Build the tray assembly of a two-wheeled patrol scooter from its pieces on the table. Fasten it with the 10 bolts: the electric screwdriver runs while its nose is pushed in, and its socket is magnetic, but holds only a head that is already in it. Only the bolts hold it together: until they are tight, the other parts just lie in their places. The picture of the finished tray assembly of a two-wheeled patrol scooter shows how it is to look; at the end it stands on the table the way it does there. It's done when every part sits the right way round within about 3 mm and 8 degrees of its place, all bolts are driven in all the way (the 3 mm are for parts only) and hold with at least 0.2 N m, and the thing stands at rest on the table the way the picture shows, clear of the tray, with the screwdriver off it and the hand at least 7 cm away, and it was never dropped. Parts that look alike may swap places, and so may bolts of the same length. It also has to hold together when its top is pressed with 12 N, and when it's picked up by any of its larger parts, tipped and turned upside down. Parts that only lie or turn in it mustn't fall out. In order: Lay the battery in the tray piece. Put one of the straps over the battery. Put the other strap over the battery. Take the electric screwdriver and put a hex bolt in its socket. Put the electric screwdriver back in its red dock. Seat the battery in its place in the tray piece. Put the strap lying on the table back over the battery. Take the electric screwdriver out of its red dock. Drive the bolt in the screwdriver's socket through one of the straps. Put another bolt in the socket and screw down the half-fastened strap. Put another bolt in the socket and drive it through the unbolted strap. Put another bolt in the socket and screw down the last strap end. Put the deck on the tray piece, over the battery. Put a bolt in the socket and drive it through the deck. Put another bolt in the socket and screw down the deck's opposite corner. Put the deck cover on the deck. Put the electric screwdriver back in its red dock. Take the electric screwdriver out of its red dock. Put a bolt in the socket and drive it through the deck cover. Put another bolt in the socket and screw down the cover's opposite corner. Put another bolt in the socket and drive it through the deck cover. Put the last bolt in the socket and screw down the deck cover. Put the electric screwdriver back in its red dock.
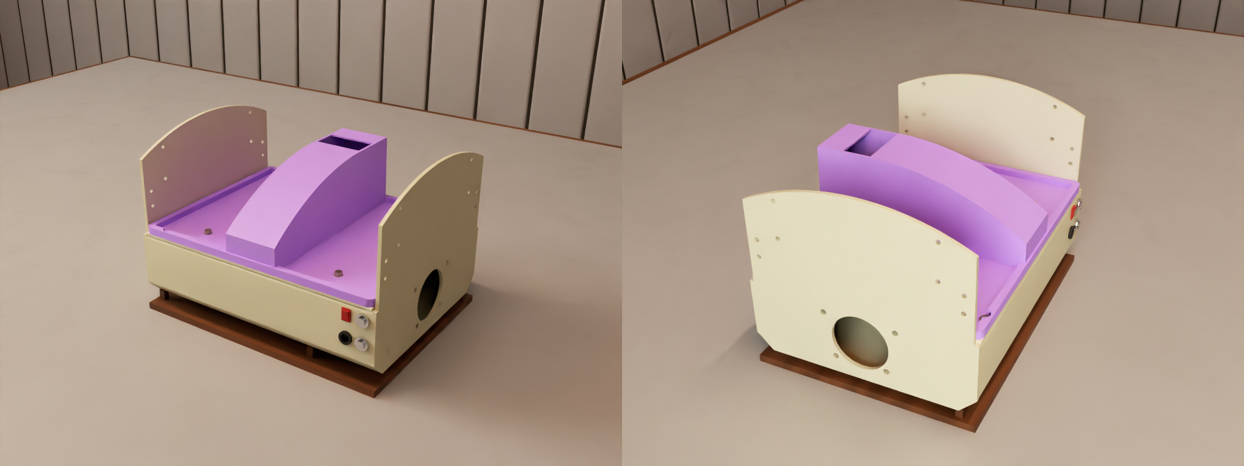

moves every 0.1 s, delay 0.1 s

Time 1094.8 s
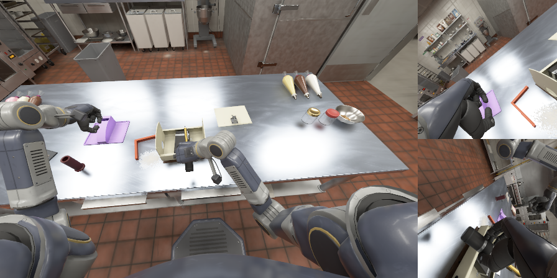C554 R478634321491588547402500480029t516523624i520568625m504568625r487566622l473564609e553634265 L393606339499599514508514401003t518466606i518440608m506456574r490460566l479461560e395613252

hold
R501497499
R502494499t500531489
R502490499
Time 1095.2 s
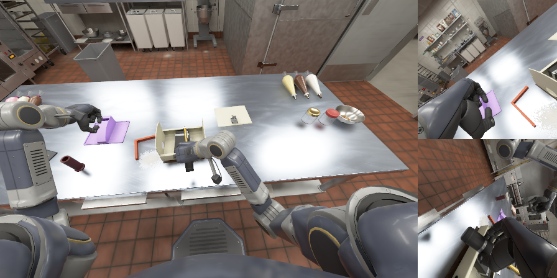C554 R478634321491588547402500480029t515523624i520568625m504568625r487566622l473564609e553634265 L393606339499599514508514401003t518466606i518440608m506456574r490460566l479461560e395613252

R502487499
R503484499
R504481499
R504481499
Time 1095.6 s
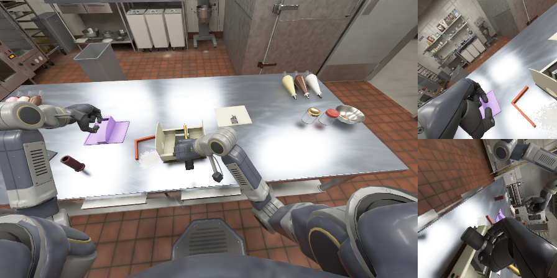C554 R479628321491588547402500480029t515523624i520568625m504568625r487566622l473564609e552632270 L393606339499599514508514401003t518466606i518440608m506456574r490460566l479461560e395613252

R507482499
R510482499
R515485500
R520489501
